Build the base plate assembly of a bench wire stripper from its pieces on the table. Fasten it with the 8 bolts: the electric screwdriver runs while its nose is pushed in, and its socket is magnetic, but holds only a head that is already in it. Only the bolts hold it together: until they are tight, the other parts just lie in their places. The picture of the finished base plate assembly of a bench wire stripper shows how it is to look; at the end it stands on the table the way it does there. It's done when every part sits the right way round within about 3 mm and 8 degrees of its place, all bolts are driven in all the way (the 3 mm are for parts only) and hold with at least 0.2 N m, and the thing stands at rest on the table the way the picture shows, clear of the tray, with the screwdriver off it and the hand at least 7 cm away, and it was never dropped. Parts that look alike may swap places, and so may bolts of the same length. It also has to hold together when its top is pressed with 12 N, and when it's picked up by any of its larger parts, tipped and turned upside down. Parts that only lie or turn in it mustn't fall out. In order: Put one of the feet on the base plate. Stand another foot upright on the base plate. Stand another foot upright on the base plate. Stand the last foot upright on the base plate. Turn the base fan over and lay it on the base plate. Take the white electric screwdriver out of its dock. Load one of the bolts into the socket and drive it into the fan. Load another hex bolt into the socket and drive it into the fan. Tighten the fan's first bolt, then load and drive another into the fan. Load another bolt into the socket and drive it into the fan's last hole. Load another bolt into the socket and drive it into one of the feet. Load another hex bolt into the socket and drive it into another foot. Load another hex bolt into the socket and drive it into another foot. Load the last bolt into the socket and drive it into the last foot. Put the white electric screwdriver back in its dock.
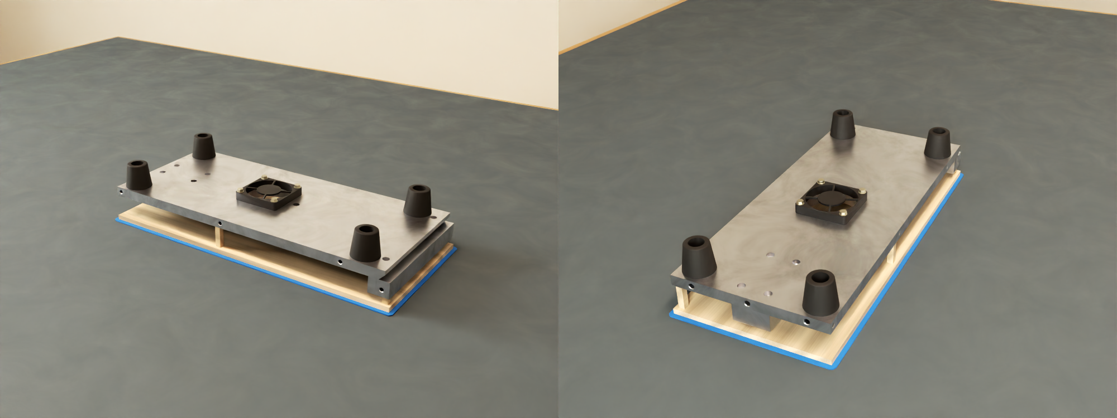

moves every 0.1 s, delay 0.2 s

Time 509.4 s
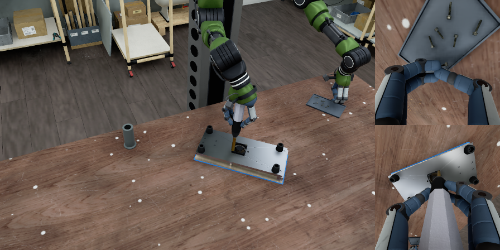C542 R544683454501600499417501556019t500484645i512520646m488518646e521640550 L664724536500598479503521598000t500504628i512497630m488496630e627634601

hold
R499504502
hold
hold
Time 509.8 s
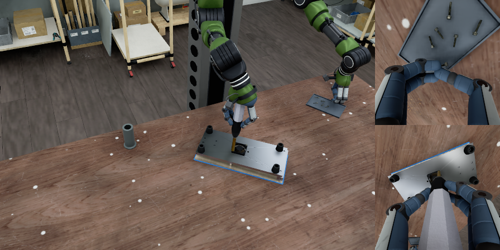C542 R544683454501600499417501555019t500484645i512520646m488518646e521640550 L664724536500598479503521598000t500504628i512497630m488496630e627634601

hold
hold
hold
hold
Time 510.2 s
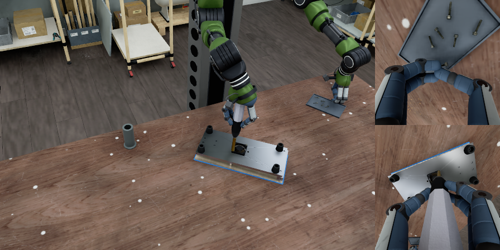C542 R544683454501600499417501556019t500484645i512520646m488518646e521640550 L664724536500598479503521598000t500504628i512497630m488496630e627634601

hold
hold
hold
hold
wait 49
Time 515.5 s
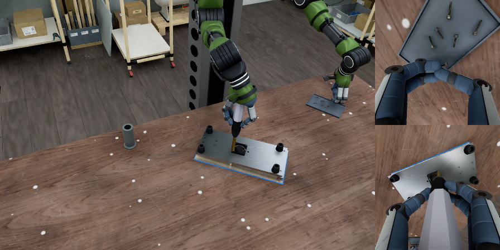C542 R544683454501600499417501556019t500484645i512520646m488518646e521640550 L664724536500598479503521598000t500504628i512497630m488496630e627634601

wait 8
R500502501
R500495501
R502486502500499500500
R510479506500496500500
R520474509500492500500
R531471515500488500500
R535475519500486500500 L500499502
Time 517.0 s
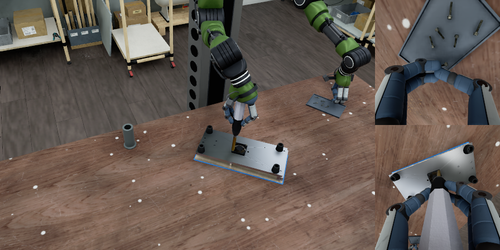C542 R546680455501600499416501554019t500483645i512520646m488518646e522640550 L664724536500598480503520598000t500504628i512497630m488496630e627634601

R529489516500489500500
R517504511
R507510505
R502508503500499500500
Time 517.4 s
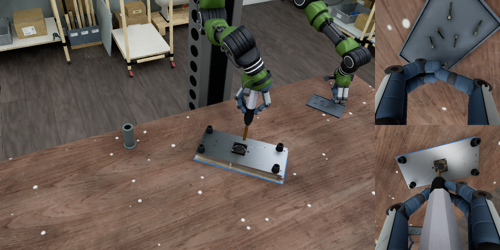C542 R556673460500600499409501542019t500483645i512520646m488518646e524640551 L664724536500598479503521598000t500504628i512497630m488496630e627634601

R501504502
R500502502
R500501502
R500501501
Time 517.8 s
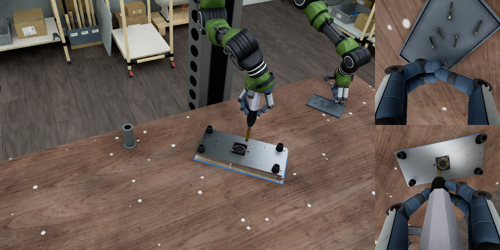C542 R557677461500600499409501541019t500483645i512520646m488518646e524641552 L664724536500598480503520598000t500504628i512497630m488496630e627634601

hold
hold
hold
hold
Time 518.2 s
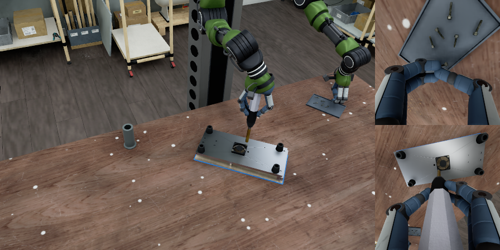C542 R557678461500600499409501541019t500483645i512520646m488518646e524641552 L664724536500598480503520598000t500504628i512497630m488496630e627634601

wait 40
R500499501
R500500501
R501501502
R501503502
R501505502
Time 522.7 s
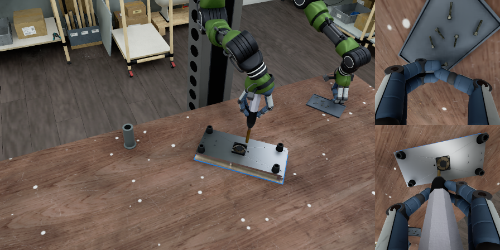C542 R557678461500600499409501541019t500483645i512520646m488518646e524641552 L664724536500598480503520598000t500504628i512497630m488496630e627634601

R500505502
R500505502
R500505502
R500505501
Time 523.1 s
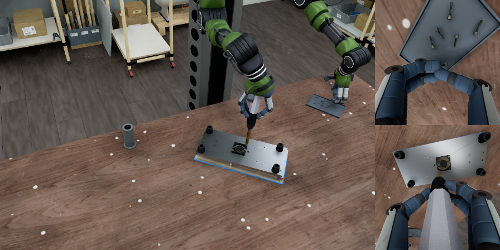C542 R558680461500600499409501541019t500483645i512520646m488518646e524641552 L664724536500598480503520598000t500504628i512497630m488496630e627634601

R500505501
R500498501
hold
hold
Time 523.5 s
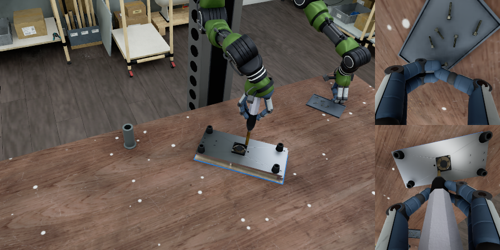C542 R558681461500600499409501541019t500484645i512520646m488518646e524641552 L664724536500598479503521598000t500504628i512497630m488496630e627634601

hold
hold
hold
hold
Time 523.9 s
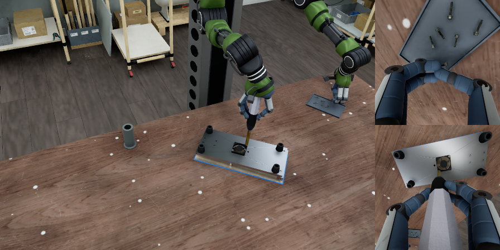C542 R558681461500600499409501541019t500483645i512520646m488518646e524641552 L664724536500598480503520598000t500504628i512497630m488496630e627634601

hold
hold
hold
R500500501
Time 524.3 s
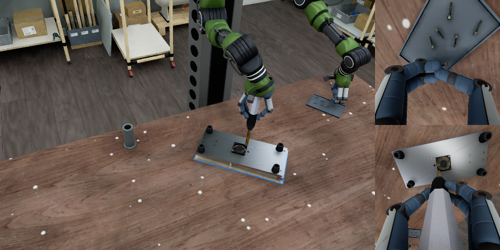C542 R558681461500600499409501541019t500483645i512520646m488518646e524641552 L664724536500598480503520598000t500504628i512497630m488496630e627634601

R500502501
hold
hold
hold
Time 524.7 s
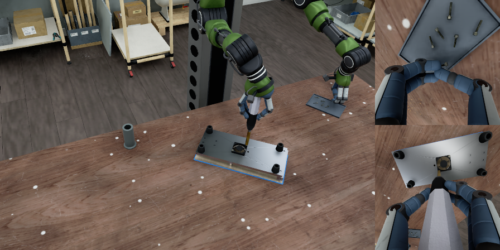C542 R558681461500600499409501541019t500484645i512520646m488518646e524641552 L664724536500598479503521598000t500504628i512497630m488496630e627634601

hold
hold
hold
R499502501
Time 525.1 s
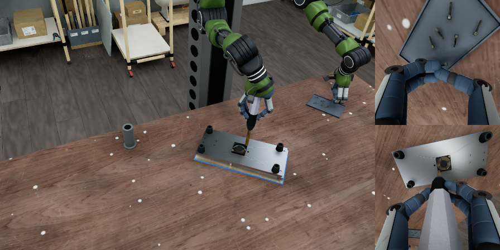C542 R558681461500600499409501541019t500484645i512520646m488518646e524641552 L664724536500598479503521598000t500504628i512497630m488496630e627634601

R499504501
hold
hold
R500503502
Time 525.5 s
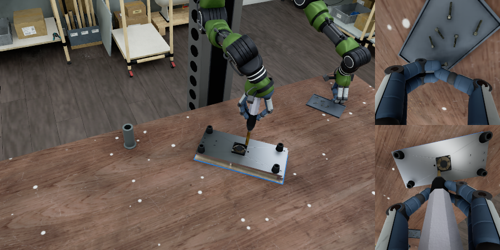C542 R558682461500600499409501541019t500483645i512520646m488518646e524641552 L664724536500598479503521598000t500504628i512497630m488496630e627634601

R500503502
R500504502
hold
R500504502
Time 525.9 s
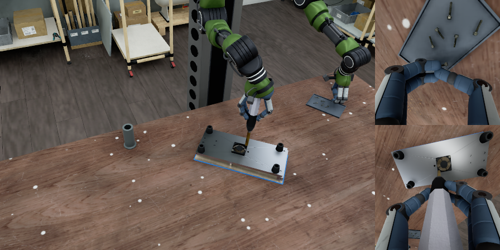C542 R558682461500600499409501541019t500484645i512520646m488518646e524641552 L664724536500598479503521598000t500504628i512497630m488496630e627634601

hold
R500504502
R499504502
R499504502
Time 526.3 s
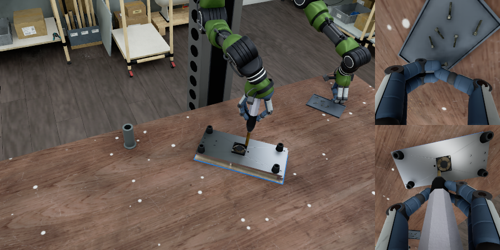C542 R558682461500600499409501541019t500484645i512520646m488518646e524641552 L664724536500598479503521598000t500504628i512497630m488496630e627634601

R499504502
hold
R500505502
hold
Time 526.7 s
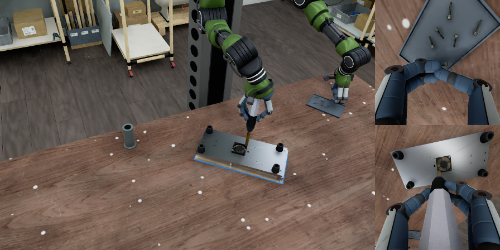C542 R558683461500600499409501541019t500484645i512520646m488518646e524641553 L664724536500598479503521598000t500504628i512497630m488496630e627634601

hold
hold
hold
hold
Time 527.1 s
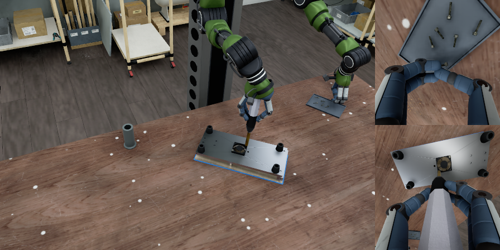C542 R558683461500600499409501541019t500484645i512520646m488518646e524641553 L664724536500598479503521598000t500504628i512497630m488496630e627634601

R499504502
R499505502
hold
hold
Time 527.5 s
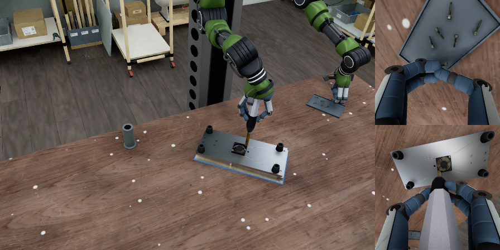C542 R558683461500600499409501541019t500484645i512520646m488518646e524641553 L664724536500598479503521598000t500504628i512497630m488496630e627634601

hold
hold
hold
hold
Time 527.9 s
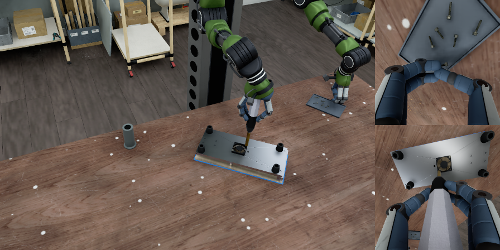C542 R558683461500600499409501541019t500484645i512520646m488518646e524641553 L664724536500598479503521598000t500504628i512497630m488496630e627634601

hold
hold
hold
R500504502
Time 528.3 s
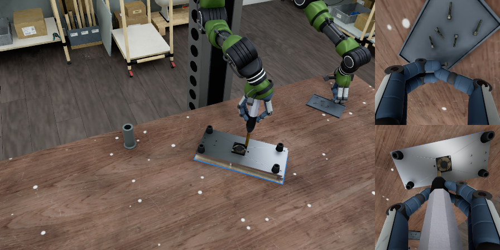C542 R558683461500600499409501541019t500484645i512520646m488518646e524641553 L664724536500598479503521598000t500504628i512497630m488496630e627634601

R500505502
R500505502
hold
hold
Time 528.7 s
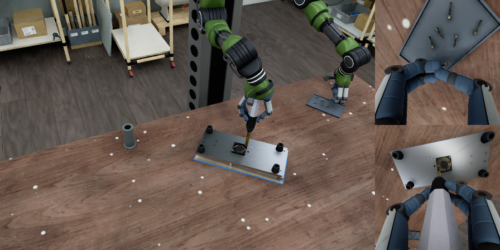C542 R558683461500600499409501540019t500483645i512520646m488518646e524641553 L664724536500598479503521598000t500504628i512497630m488496630e627634601

hold
hold
hold
hold
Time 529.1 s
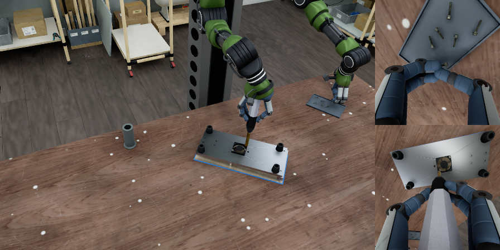C542 R558683461500600499409501541019t500484645i512520646m488518646e524641553 L664724536500598479503521598000t500504628i512497630m488496630e627634601

hold
hold
hold
hold
